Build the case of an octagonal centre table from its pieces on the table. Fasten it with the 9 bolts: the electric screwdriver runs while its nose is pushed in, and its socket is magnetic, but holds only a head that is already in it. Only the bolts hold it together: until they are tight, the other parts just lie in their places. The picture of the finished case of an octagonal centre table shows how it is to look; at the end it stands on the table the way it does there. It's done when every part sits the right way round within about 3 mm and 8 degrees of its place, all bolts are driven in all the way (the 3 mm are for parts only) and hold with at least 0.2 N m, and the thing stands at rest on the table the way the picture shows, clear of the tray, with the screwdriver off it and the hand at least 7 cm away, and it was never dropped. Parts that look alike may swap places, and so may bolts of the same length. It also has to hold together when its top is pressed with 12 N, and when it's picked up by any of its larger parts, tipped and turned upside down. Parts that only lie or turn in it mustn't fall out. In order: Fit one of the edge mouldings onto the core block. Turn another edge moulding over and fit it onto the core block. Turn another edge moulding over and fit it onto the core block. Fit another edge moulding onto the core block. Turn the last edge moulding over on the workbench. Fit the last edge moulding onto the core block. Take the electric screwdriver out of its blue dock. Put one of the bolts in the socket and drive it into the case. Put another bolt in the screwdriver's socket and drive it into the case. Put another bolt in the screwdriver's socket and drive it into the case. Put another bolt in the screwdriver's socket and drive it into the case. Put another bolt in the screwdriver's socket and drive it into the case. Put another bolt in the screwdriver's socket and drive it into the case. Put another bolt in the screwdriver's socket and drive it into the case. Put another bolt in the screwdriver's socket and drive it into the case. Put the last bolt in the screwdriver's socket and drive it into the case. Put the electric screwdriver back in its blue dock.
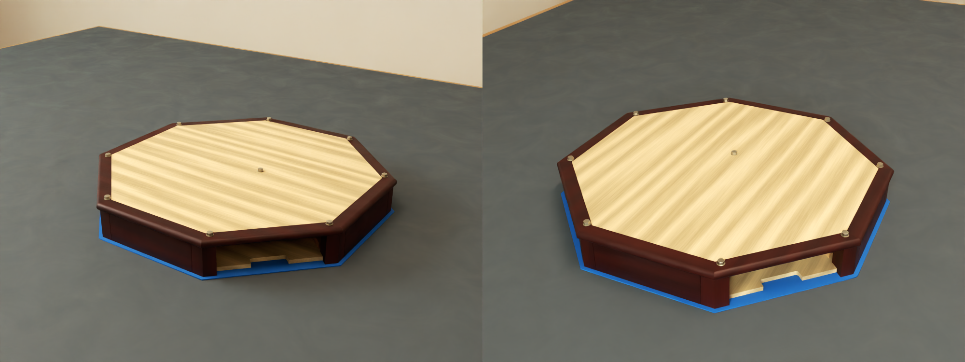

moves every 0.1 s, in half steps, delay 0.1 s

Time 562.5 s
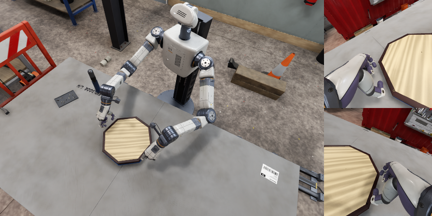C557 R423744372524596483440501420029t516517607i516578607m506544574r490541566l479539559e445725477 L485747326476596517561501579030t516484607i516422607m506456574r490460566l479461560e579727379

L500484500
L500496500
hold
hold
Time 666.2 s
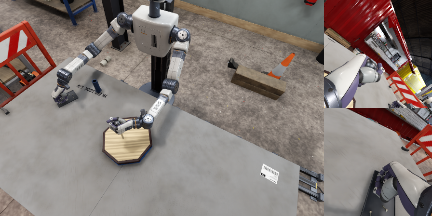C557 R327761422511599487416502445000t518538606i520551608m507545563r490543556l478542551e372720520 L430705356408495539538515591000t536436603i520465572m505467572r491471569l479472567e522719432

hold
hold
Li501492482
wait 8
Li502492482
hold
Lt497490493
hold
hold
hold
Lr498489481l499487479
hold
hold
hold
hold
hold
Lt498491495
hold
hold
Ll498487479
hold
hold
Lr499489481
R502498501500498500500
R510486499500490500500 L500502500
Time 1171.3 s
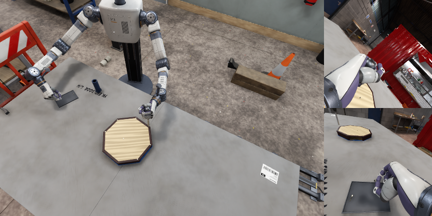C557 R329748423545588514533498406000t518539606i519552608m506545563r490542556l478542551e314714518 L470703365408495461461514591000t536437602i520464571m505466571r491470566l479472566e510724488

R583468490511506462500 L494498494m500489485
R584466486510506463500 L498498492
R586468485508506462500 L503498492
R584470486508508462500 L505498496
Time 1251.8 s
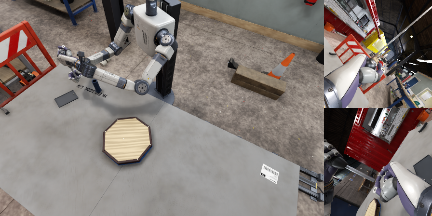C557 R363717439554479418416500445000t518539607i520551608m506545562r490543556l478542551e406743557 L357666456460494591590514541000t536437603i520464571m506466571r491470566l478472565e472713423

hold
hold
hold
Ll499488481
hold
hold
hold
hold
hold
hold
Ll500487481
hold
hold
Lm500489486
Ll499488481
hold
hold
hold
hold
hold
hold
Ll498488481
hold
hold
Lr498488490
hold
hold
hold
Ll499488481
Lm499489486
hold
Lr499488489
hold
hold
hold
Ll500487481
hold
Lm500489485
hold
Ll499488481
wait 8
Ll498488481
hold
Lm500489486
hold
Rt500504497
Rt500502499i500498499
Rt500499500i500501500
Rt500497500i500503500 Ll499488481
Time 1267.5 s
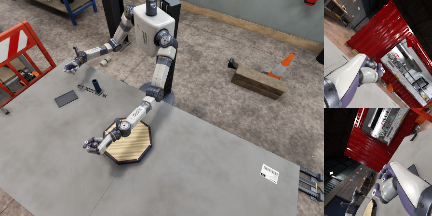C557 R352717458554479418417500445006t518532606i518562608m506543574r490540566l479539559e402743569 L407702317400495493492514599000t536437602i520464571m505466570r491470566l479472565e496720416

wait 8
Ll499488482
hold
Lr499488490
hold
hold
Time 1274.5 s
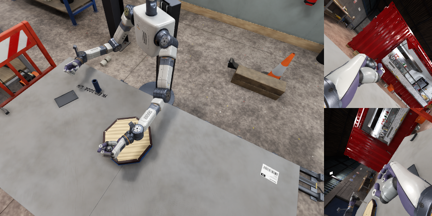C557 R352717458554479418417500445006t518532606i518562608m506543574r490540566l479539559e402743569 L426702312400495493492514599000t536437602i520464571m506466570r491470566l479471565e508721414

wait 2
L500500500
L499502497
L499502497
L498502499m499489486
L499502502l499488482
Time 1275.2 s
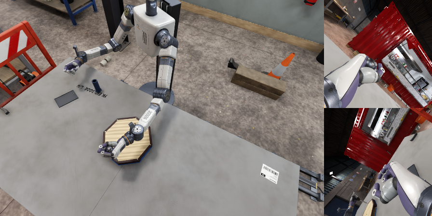C557 R352717458554479418417500445006t518532606i518562608m506543574r490540566l479539559e402743569 L426702312400495493492514599000t536437602i520464571m506466570r491470566l479471565e507721414

L499504502
Lr498489489
hold
hold
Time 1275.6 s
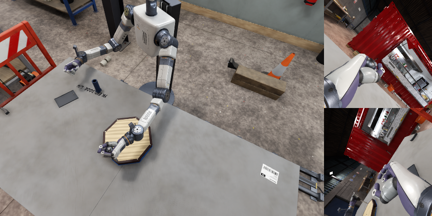C557 R352717458554479418417500445006t518532606i518562608m506543574r490540566l479539559e402743569 L425703312400495493492514599000t536437602i520464571m505466571r491470566l479471565e507721414

L500500500
L500500500501500498500
hold
hold
Lm500489485
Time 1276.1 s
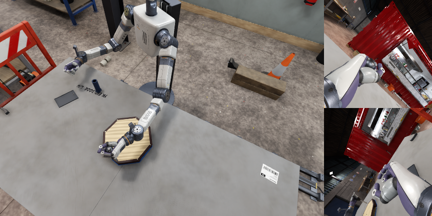C557 R352717458554479418417500445006t518532606i518562608m506543574r490540566l479539559e402743569 L425703312400495493492514599000t536437602i520464571m505466570r491470566l479471565e507721414

Lr499488489
Ll498488482
hold
hold
hold
hold
L500502500l499488482
hold
hold
Lm500489485
hold
hold
hold
hold
hold
Ll500488481
hold
hold
hold
hold
hold
hold
Lm500489486
hold
L501502498l499488482
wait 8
Ll498488482
hold
hold
hold
hold
hold
hold
hold
Ll499488481
hold
hold
hold
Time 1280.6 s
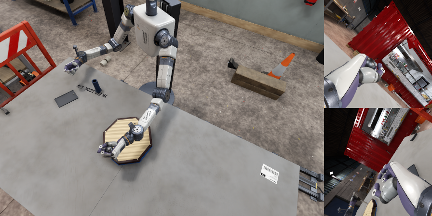C557 R352717458554479418417500445006t518532606i518562608m506543574r490540566l479539559e402743569 L425703312400495493492514599000t536437602i520464571m506466570r491470566l479471565e507721414

hold
Ll500488481
hold
hold
hold
Lm499489486l499488481
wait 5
Ll499488482
Lr498488490
hold
Lm500489486
hold
hold
hold
Lr498489489l498488481
hold
hold
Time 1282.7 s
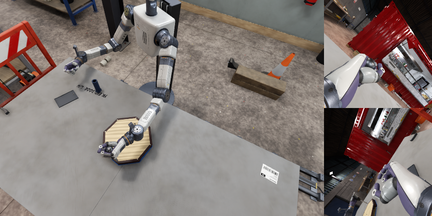C557 R352717458554479418417500445006t518532606i518562608m506543574r490540566l479539559e402743569 L425703312400495493492514599000t536437602i520464571m505466571r491470566l479471565e507721414

hold
L500498500
L500496500r499488489
hold
Ll499488482
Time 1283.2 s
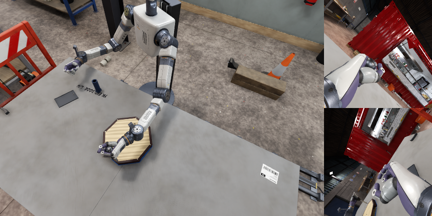C557 R352717458554479418417500445006t518532606i518562608m506543574r490540566l479539559e402743569 L425703312400496493492514599000t536437602i520464571m505466571r491470566l478472565e507721414

L500498500
L500502500
L500502500m500490485
hold
hold
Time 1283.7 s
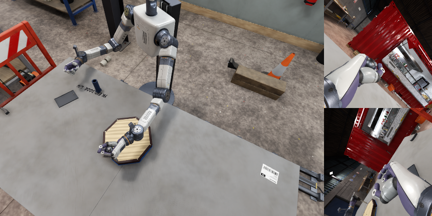C557 R352717458554479418417500445006t518532606i518562608m506543574r490540566l479539559e402743569 L425703312400495493492514599000t536437602i520464571m505466570r491470566l478471565e507721414

hold
Ll500488481
hold
hold
hold
hold
hold
hold
hold
Li501492486l499488481
hold
hold
hold
hold
hold
hold
Lm500489486
hold
hold
hold
Ll498488482
hold
hold
Li501492485
hold
Ll499488482
hold
hold
hold
hold
hold
hold
hold
hold
Lm499489486
Ll500488481
hold
hold
hold
hold
hold
Lm500489486
hold
Ll499488482
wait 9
Ll498488482
hold
hold
L500498500i502492485
L500496500
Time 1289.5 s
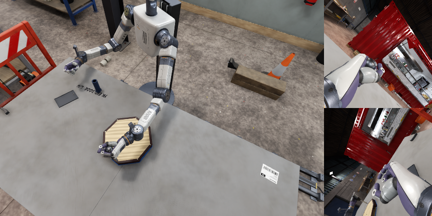C557 R352717458554479418417500445006t518532606i518562608m506543574r490540566l479539559e402743569 L425703312400496493492514599000t536437602i520464571m505466570r491470566l478471565e507721414

L501496498
hold
L502500501l499488482
L500502500
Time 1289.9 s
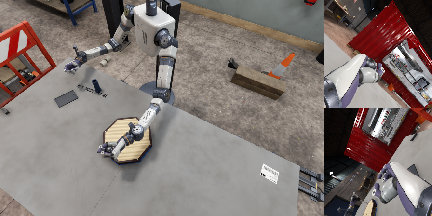C557 R352717458554479418417500445006t518532606i518562608m506543574r490540566l479539559e402743569 L425703312400495493492514599000t536437602i520464571m505466570r491470566l478472565e507721414

hold
Li501492485
Lr499488490
hold
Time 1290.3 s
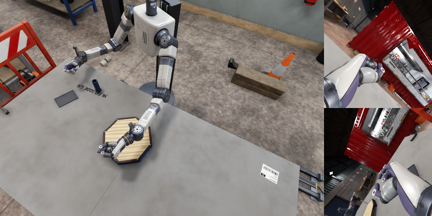C557 R352717458554479418417500445006t518532606i518562608m506543574r490540566l479539559e402743569 L425703312400495493492514599000t536437602i520464571m505466570r491470566l478471565e507721414

hold
Ll500488481
hold
hold
hold
L500502500
hold
Lr498489489l499488481
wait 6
Lm500490485
hold
hold
hold
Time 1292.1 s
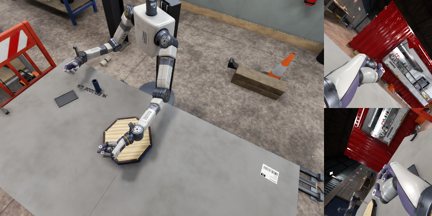C557 R352717458554479418417500445006t518532606i518562608m506543574r490540566l479539559e402743569 L425703312400496493492514599000t536437602i520464571m506466570r491470566l478472565e507721414

Ll498488482
hold
hold
hold
hold
Ll499488482
hold
hold
hold
hold
hold
Lm500489486
hold
hold
hold
Ll500488481
hold
hold
Lr499488490
hold
hold
hold
hold
Ll499488482
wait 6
Lr498489489
hold
Ll498488482
hold
Lm499489486
hold
L500498500
L500496500r499488489
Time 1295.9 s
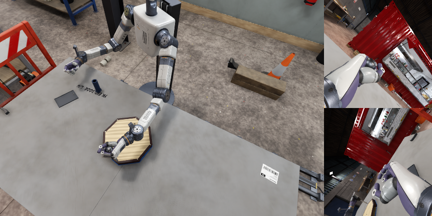C557 R352717458554479418417500445006t518532606i518562608m506543574r490540566l479539559e402743569 L425703312400496493492514599000t536437602i520464571m505466570r491470566l478472565e507721414

L501496498l499488482
hold
L501500498
L500502500
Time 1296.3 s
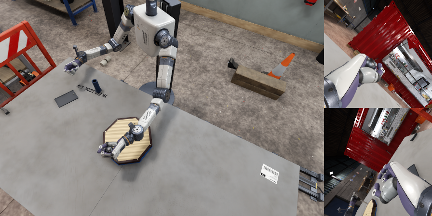C557 R352717458554479418417500445006t518532606i518562608m506543574r490540566l479539559e402743569 L425703312400495493492514599000t536437602i520464571m505466570r491470566l478471565e507721414

hold
hold
L500502500m500489485
hold
Ll500488482
hold
hold
hold
Li501492484
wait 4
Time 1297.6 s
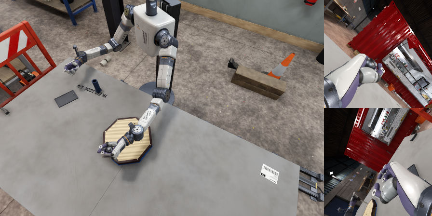C557 R352717458554479418417500445006t518532606i518562608m506543574r490540566l479539559e402743569 L425703312400496493492514599000t536437602i520464570m505466570r491470566l478472565e507721414

Ll499488481
Li501492485
hold
hold
hold
hold
hold
hold
hold
Ll498488482
hold
hold
Lm500489485
Ll499488482
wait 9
Li501492486
Lr498488490l500488482
hold
hold
hold
hold
hold
hold
Lr498489489l499488481
hold
hold
hold
hold
Lr499488489
L500498500
L500496500
L499496502
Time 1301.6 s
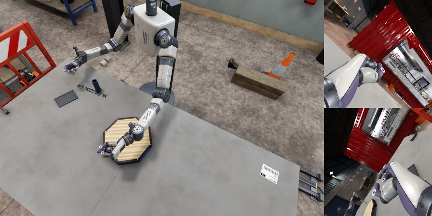C557 R352717458554479418417500445006t518532606i518562608m506543574r490540566l479539559e402743569 L425703312400496493492514599000t536437602i520464571m506466570r491470566l479471565e507721414

hold
L499498502
L500502500
Ll498488482
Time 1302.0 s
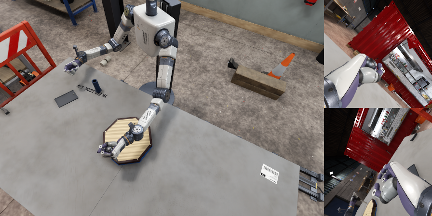C557 R352717458554479418417500445006t518532606i518562608m506543574r490540566l479539559e402743569 L425703312400495493492514599000t536437602i520464571m506466570r491470566l479471565e507721414

hold
hold
Ll499488482
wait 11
Lm500489486
Ll500488482
hold
hold
hold
hold
Li502492485
hold
hold
Ll499488482
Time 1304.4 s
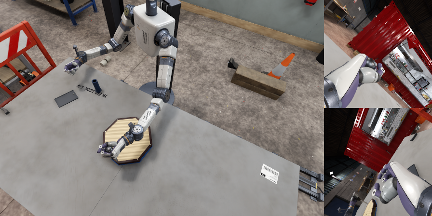C557 R352717458554479418417500445006t518532606i518562608m506543574r490540566l479539559e402743569 L425703312400496493492514599000t536437602i520464571m506466570r491470566l479471565e507721414

hold
hold
hold
Li501492486
hold
hold
Ll498488482
hold
hold
hold
Lr498488490
Lm499489485l499488482
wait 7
Lr499489489
hold
hold
Lm500489485
hold
Ll500488481
hold
hold
hold
hold
hold
hold
Li501492485
L500500500l499488482
L501496498
L503494499
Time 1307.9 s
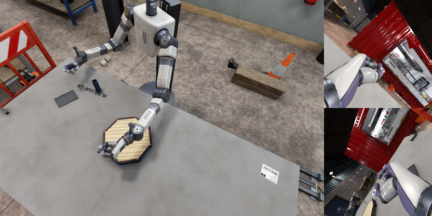C557 R352717458554479418417500445006t518532606i518562608m506543574r490540566l479539559e402743569 L425703312400496493492514599000t536437602i520464571m505466570r491470566l479471565e507721414

hold
L503496502
L502500501
L502502501
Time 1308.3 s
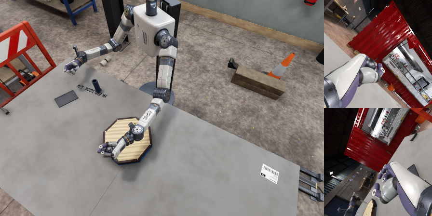C557 R352717458554479418417500445006t518532606i518562608m506543574r490540566l479539559e402743569 L425703312400495493492513599000t536437602i520464571m505466570r491470566l479471565e507721414

L500502500
hold
hold
Ll498488482
L500502500
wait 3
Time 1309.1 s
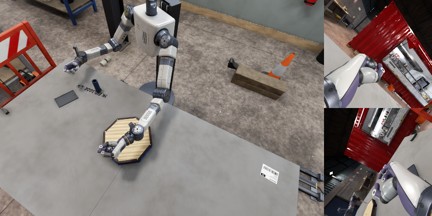C557 R352717458554479418417500445006t518532606i518562608m506543574r490540566l479539559e402743569 L425703312400495493492514599000t536437602i520464571m505466570r491470566l478471565e507721414

Ll499488482
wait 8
Lm500489486
Ll500488481
hold
hold
hold
Lr498488490
hold
hold
hold
Li501492486
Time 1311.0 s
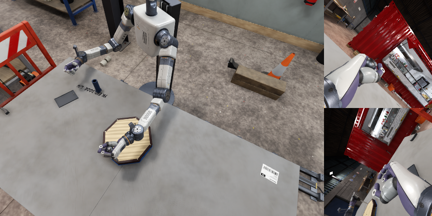C557 R352717458554479418417500445006t518532606i518562608m506543574r490540566l479539559e402743569 L426703312400496493492514599000t536437602i520464571m506466571r491470566l479471565e507721414

Ll499488482
hold
hold
hold
hold
Lr499489489
hold
Lm500490485
hold
hold
hold
Ll498488482
hold
hold
hold
hold
hold
Ll499488482
hold
Li501492485
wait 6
Ll500488481
hold
hold
hold
L500500500m499489486
